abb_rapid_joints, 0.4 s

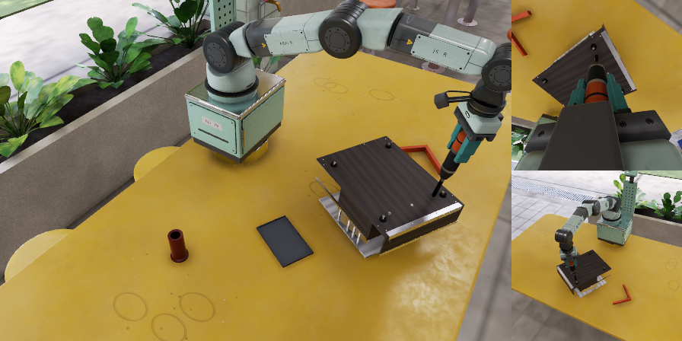R joints 2 62 9 34 -6 88 -34, 650 -21 303, -7 3 -100, 60 -80 -7, 34. Camera 673 -879 911, -42 60 -68, 82 57 0
MoveAbsJ [2.4,61.8,9.2,34.4,-6.3,88.3,-34.2], vmax, fine, tool0;
g_MoveTo 34.0;

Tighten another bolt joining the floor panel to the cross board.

MoveAbsJ [2.4,57.6,8.9,42.8,-6.8,82.4,-33.4], vmax, fine, tool0;
g_MoveTo 0.0;
